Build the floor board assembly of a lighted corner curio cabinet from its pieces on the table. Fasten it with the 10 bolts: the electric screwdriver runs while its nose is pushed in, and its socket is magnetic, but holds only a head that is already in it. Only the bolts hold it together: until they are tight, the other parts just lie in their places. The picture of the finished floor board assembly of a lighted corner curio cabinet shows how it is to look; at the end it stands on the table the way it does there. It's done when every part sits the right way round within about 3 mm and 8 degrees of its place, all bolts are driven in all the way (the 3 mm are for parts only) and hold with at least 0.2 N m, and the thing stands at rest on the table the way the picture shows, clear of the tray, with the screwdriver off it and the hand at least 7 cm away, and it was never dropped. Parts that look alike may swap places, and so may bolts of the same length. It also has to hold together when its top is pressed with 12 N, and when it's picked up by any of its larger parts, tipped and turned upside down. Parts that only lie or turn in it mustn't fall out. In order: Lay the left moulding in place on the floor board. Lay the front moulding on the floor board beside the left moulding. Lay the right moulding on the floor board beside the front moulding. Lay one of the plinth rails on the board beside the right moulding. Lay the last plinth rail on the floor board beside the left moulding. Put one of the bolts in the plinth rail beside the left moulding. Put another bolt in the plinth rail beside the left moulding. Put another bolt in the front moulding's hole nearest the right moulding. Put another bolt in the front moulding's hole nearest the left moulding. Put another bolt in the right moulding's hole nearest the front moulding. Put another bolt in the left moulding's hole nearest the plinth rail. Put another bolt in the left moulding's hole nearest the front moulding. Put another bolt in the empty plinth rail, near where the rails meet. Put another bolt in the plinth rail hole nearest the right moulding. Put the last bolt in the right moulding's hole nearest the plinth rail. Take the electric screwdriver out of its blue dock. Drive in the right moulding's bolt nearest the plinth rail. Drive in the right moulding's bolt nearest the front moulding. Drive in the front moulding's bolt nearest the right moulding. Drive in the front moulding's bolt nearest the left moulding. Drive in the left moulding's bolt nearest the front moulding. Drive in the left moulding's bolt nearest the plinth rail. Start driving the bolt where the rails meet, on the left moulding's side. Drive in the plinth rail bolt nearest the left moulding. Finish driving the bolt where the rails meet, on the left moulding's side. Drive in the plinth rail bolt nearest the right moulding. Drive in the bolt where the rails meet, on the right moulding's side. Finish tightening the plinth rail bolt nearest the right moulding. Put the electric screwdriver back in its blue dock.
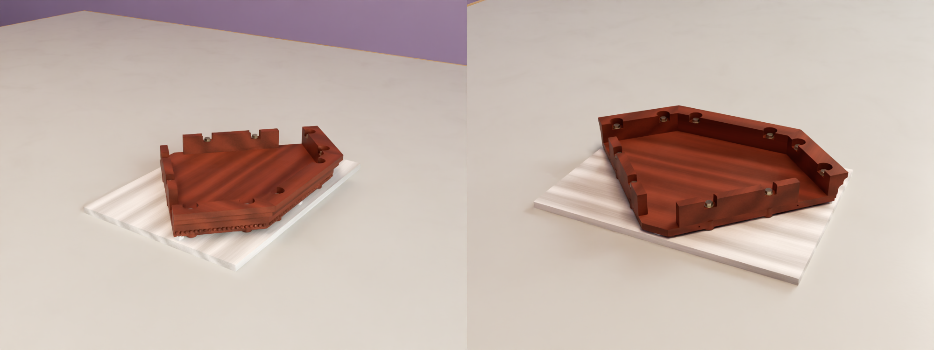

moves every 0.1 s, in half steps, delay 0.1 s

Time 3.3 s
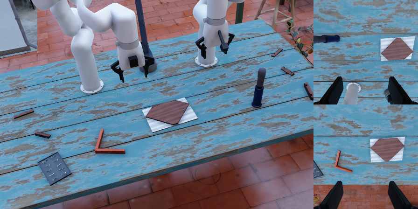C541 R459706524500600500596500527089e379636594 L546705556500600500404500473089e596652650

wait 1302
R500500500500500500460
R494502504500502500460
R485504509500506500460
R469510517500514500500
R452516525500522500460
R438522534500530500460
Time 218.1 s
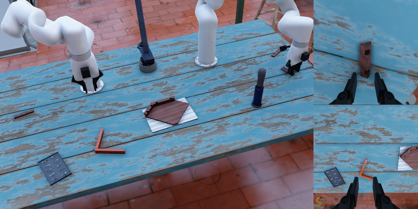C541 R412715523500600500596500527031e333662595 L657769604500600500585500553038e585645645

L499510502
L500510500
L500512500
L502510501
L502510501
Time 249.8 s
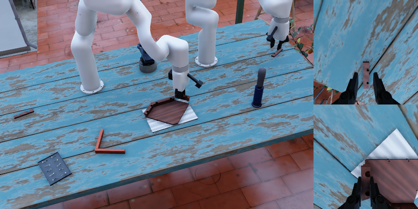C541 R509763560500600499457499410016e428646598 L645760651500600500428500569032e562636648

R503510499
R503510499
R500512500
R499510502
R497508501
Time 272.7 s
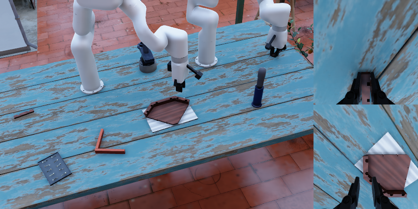C541 R508750560500600499457499410027e420642598 L645773651500600500428500569018e572640661

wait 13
R500500500500502500494 L500498500
R498498499503504499500 L500490500
R497492497503506497500 L498478499
R494486493506510496504 L496462498
R492482494508514492500 L491454492502498501500
R489482491510518491500 L476456479503496503500
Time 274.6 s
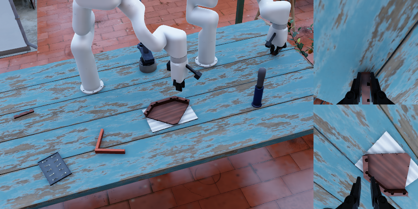C541 R508749560502600501453502412021e419641598 L645770651500600500428500569018e568638656

R489480491510520491500 L459462463506494507500
R489476491510520491500 L445468450508492508500e432498404
R488478493512520492500 L429474441509490508500
R491478492512520492500 L422478438511488509500
R489478491512520492500 L420480433511488511500e409520437
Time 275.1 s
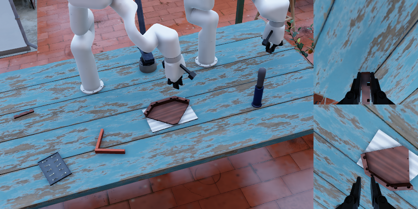C541 R505743557512599510438515423021e412639597 L633759641495600506424493564018e550637633

R489476491510520491500 L419482435510488513500
R487476490510520491500 L421480436510488513500
R487478490510520491500 L422476434511490511500e419530481
R489478489512520492500 L418476432511490511500
R491476490512520492500 L418478432511488511500
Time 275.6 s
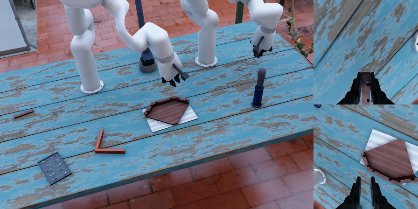C541 R502737555522596516427527437021e405637596 L612753624486598515419480555018e526644620

R489478491510520491500 L418478432510488513500e446522509
R489478491510520491500 L418476432510488513500
R489478491510520491500 L420476433511488511500
R489478491510520491500 L421474431511488511500e474510515
R490476493510518491500 L424476433510488513500
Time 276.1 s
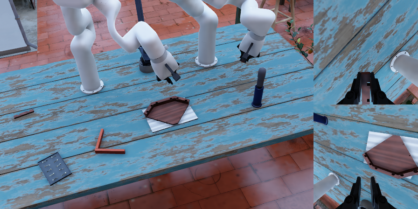C541 R499731552533592520419538455021e398636596 L590747606476595522415469543018e509652622

R489478491512520492500 L421476429512488514500
R489476489510520491500 L421476431512488512500e498498506
R488476488511520489500 L420476429511488511500
R488476488511520489500 L423478430511488511500
R489478491512520492500 L423478430511488511500e512492498
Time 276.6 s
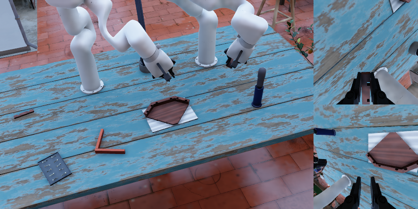C541 R496725550544587522417549474021e390635597 L569742588465590528415457530018e506653625

R489476491512520492500 L421476429511488511500
R489476489510520491500 L421474429511488511500
R489478489510518491500 L423476430511488511500
R489480491510518491500 L422476432511488511500
R489476489510520491500 L421476431511488511500
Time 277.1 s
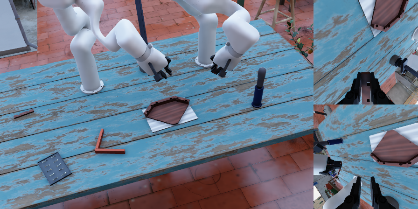C541 R493719547555581522418557494021e383636598 L549736570455583532416448517018e508652623

R489476491512520492500e467504501 L421476431511488511500
R489476491512520492500 L421476429511486511500
R488476488510520491500 L421476431509488510500
R489478491510520491500 L423476430509488510500
R489478489510520491500 L423476430509488508500
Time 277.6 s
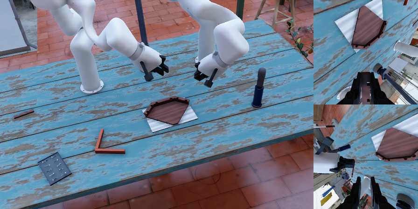C541 R490713544565574518424563515021e375637600 L527730553444575535420440503018e511654616

R493478491510518491500 L429478433509488508500
R497486492509518493500 L432480440509488510500
R507496494507514494500 L448484454508490508500e504516476
R520510500504510495500 L464486467504492506500
R532524503503506497500 L478490480
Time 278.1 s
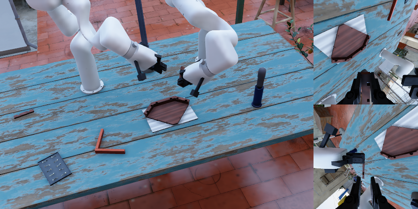C541 R488708542572568513432566533021e370638601 L508725537436568536425434490018e512658608

R534532506 L495496491
R533530505
R523522503
R514512502
hold
